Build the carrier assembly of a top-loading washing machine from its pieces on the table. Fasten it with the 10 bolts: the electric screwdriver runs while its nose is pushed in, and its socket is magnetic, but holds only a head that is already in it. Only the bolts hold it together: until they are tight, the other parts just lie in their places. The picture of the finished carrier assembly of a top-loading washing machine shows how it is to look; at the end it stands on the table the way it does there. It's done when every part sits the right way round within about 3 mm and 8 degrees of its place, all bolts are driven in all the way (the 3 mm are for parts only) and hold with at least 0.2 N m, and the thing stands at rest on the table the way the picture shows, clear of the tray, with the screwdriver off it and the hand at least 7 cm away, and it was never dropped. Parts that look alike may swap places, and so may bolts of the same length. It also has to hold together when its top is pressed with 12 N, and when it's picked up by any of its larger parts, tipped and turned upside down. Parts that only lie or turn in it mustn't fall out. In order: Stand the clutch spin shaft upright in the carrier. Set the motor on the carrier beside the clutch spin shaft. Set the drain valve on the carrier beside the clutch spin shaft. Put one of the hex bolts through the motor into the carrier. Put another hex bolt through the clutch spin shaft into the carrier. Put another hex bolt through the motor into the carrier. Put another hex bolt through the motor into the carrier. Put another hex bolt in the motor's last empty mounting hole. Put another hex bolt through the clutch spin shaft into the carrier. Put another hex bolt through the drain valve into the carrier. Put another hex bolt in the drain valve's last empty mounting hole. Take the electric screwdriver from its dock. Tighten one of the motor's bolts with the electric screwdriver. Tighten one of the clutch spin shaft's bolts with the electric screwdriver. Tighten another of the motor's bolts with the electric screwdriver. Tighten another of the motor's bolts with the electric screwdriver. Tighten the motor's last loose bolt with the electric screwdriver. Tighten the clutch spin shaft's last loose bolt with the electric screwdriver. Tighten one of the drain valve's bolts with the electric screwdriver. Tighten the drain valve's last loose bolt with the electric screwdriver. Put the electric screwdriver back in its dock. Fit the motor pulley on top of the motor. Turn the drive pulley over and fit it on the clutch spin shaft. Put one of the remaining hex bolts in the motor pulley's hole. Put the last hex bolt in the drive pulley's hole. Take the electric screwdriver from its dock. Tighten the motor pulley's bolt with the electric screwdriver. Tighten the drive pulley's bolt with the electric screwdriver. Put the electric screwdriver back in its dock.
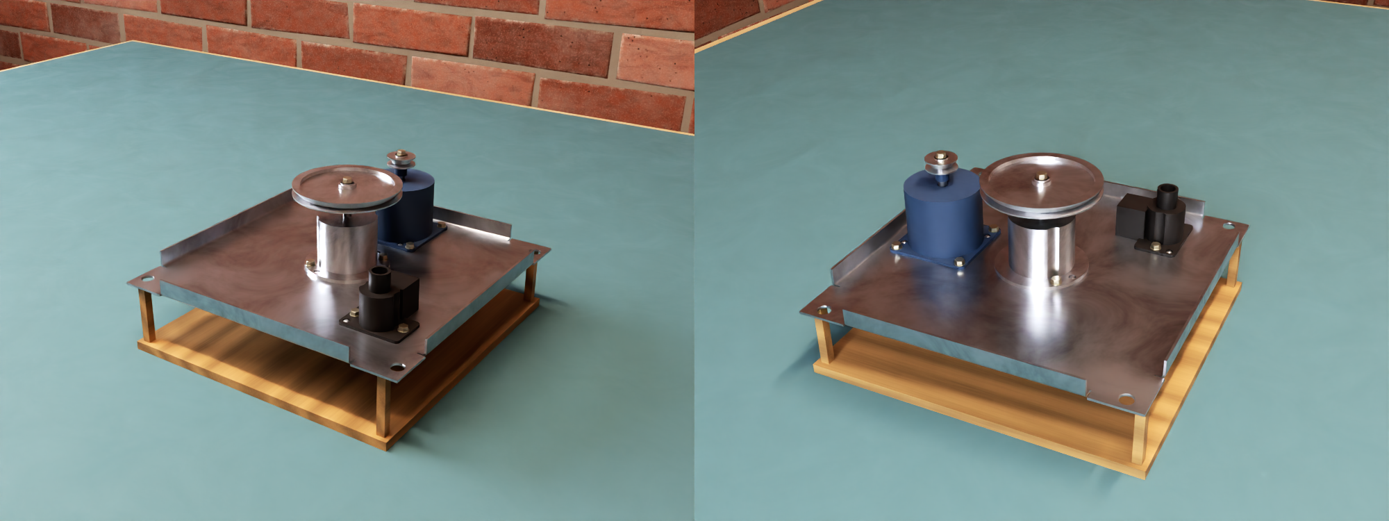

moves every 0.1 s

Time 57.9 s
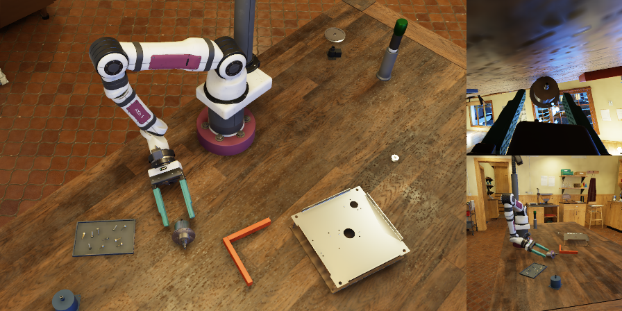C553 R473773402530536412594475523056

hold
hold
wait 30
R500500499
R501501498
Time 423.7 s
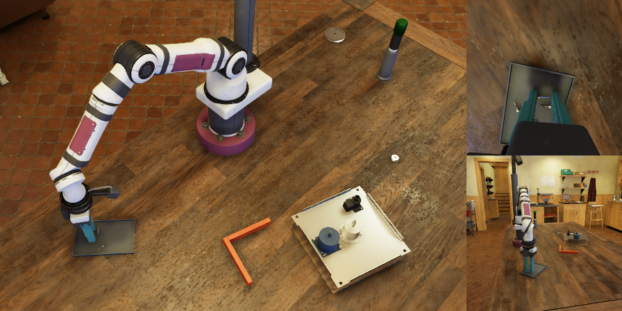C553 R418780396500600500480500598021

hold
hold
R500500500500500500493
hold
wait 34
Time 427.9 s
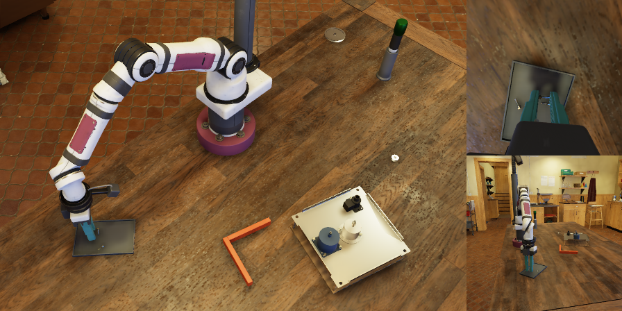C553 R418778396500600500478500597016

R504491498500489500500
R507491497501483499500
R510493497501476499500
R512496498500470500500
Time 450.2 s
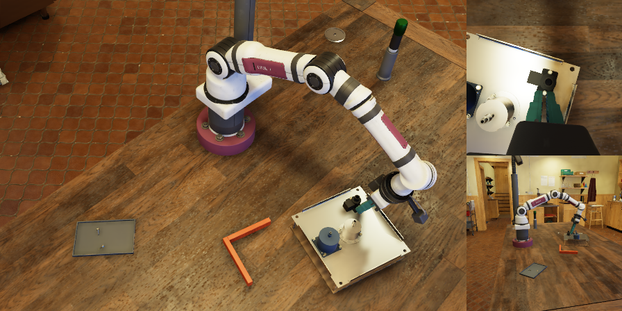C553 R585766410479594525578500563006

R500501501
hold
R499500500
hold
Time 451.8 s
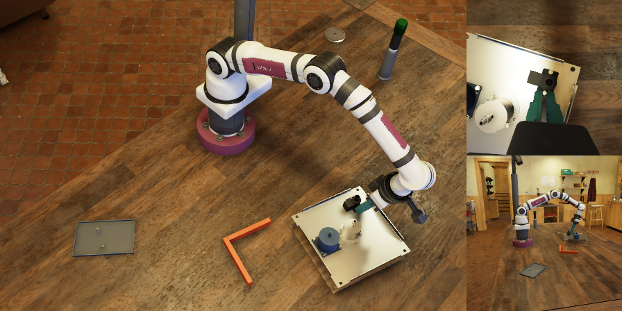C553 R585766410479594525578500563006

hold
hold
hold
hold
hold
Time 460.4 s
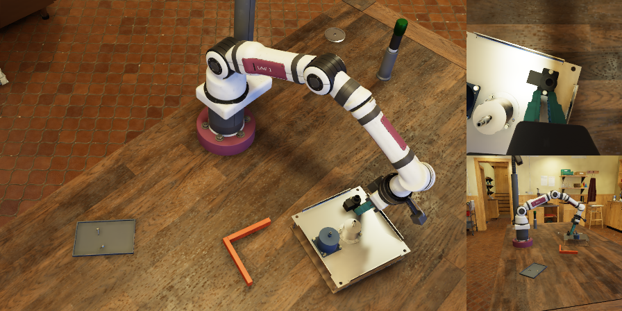C553 R585767410479594525578500563010

R500492500
R501487500500499500500
R502484501501498499500
R503482506501494498500
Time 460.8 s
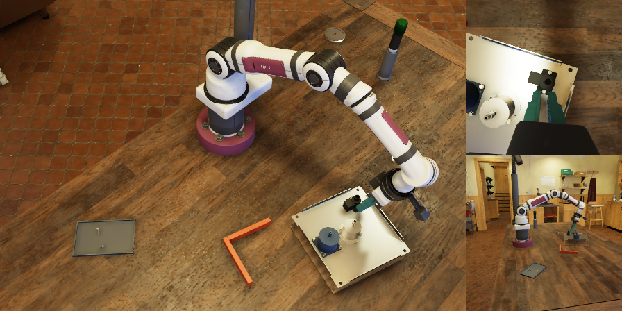C553 R586762410479594525577500564010

R504481512502488496500
R507480519503481493500
R509481525504476491540
R510485533505470489540
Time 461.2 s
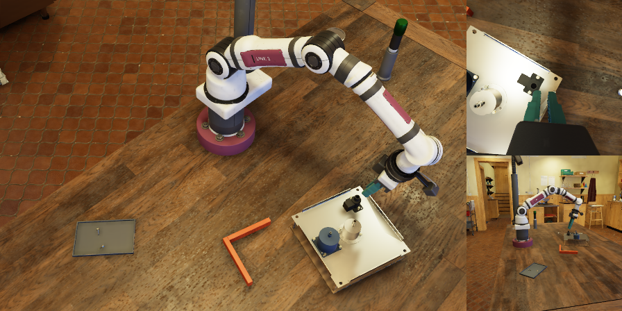C553 R588754417482596523558491581010

R510489538506465488540
R511490540506463488540
R512489541505463487540
R513490541505463487540
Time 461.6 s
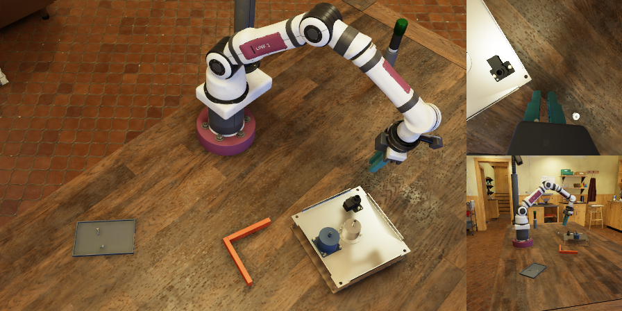C553 R593750434487597522507479597010

R513491542504463488540
R512491542504463488532
R511490542503462488500
R512490542503462488500
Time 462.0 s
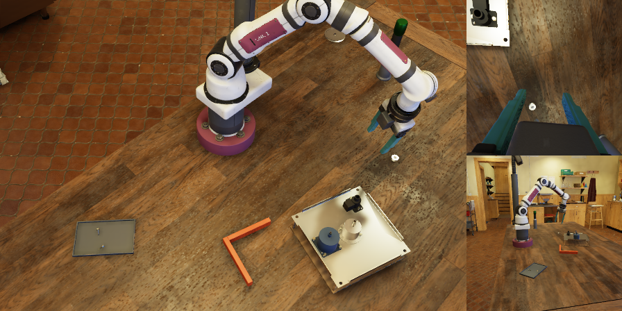C553 R598746451493598520452479585055

R512490542502462488500
R513491542502463488500
R513491542501462488500
R512491541501462488500
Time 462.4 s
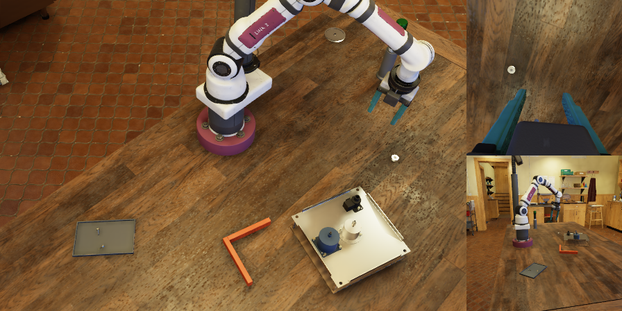C553 R602742466498598519416488552055

R511490539500462489500
R512491540499462489500
R513491541499462489500
R513490541498462489500
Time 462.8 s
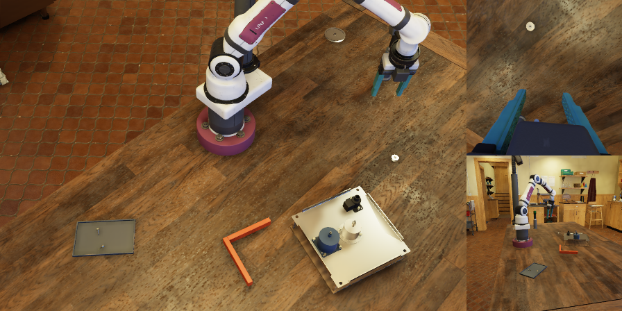C553 R608738485504598518400506493055

R513489541497462489500
R513489541497462489500
R513490541497463489500
R513491541496463490500
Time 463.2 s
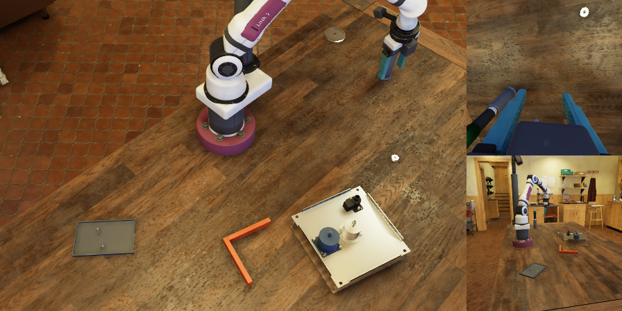C553 R613733503510598516421518442055

R512492542495462490500
R512491541495462490500
R513489540494462490500
R514490541493462490500
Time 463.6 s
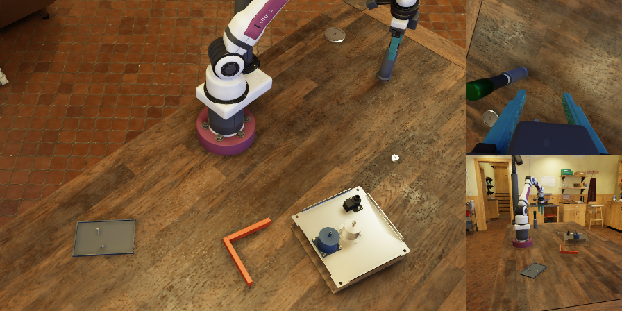C553 R618729520515598515466519408055

R514491542493462490500
R514491540493464490500
R514492538493466491500
R513497533494471492500
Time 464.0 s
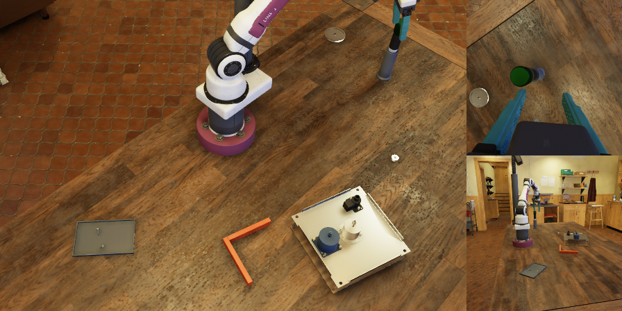C553 R623726536521597513520509402055

R511501527495477494500
R509504519497485496500
R506506512498491497500
R504506506500495498500
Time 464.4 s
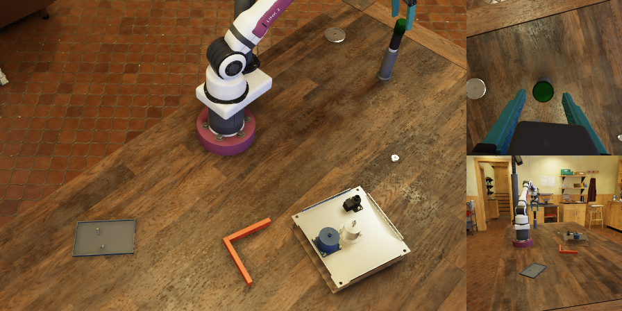C553 R627727545523596513543501410055

R502506503
hold
R501501500
hold
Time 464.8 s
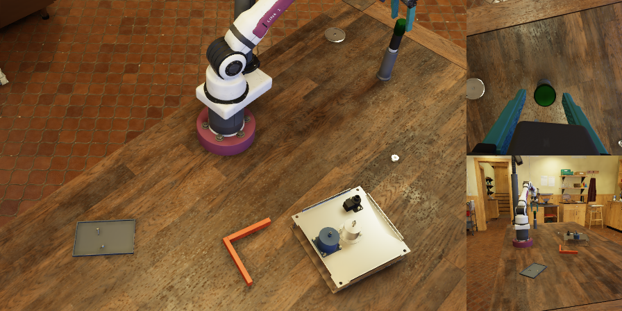C553 R627728546524596514545501411055

hold
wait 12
R500503500
R501508501
R503515502499500500500
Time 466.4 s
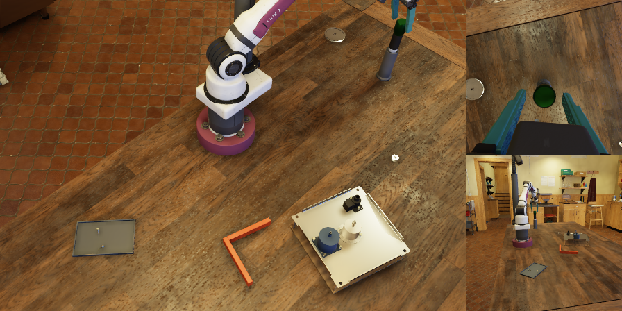C553 R627730546524596514545502411055

R504522502
R505526502
R505525502
R504521502
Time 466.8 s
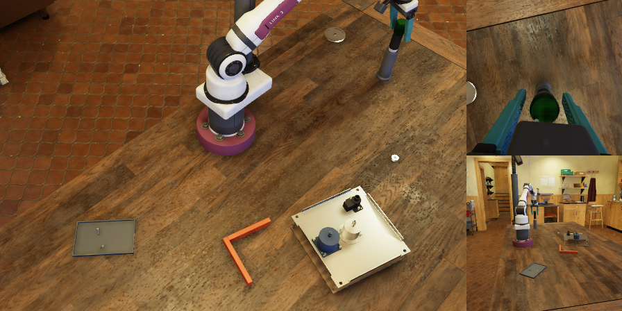C553 R629740547524596513545501411055

R504517502
R503512501
R502507501500501500500
R501503500
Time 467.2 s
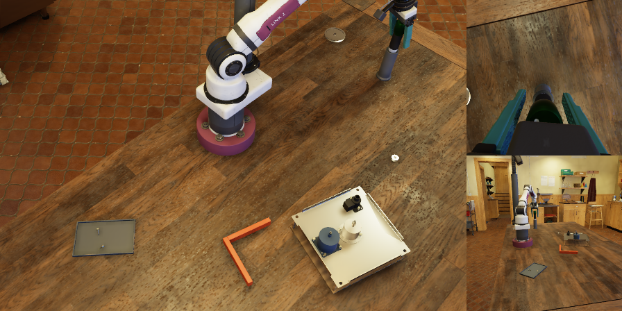C553 R631745547524596513545501410055

R501501500
hold
hold
R500500500500500500460
R500500500500500500460
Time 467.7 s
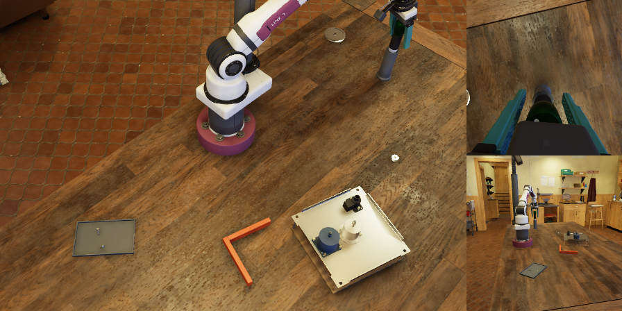C553 R631746547524596513544501410055

R500500500500500500460
R500500500500500500460
R500500500500500500490
R500500500500500500490
R500500500500500500490
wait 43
R500498500
R500496500
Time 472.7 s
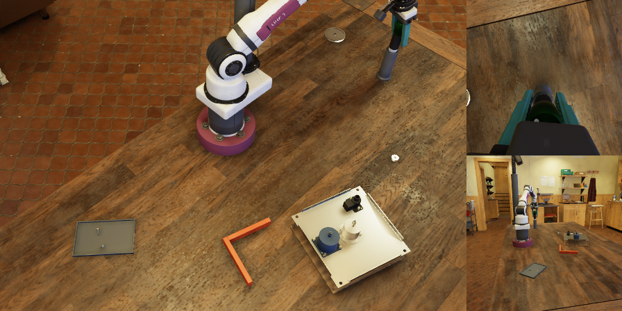C553 R631746547524596513544501410034

R500490501
R500483501499500500500
R500473500
R501465500
